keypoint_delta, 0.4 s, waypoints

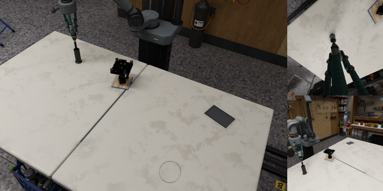R -416 854 1414, 3 100 0, 95 -3 -31, 32. Base. Camera 1098, 3 71 71, 100 -4 0

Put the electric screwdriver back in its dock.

R502547500530499491469501511 B500500500
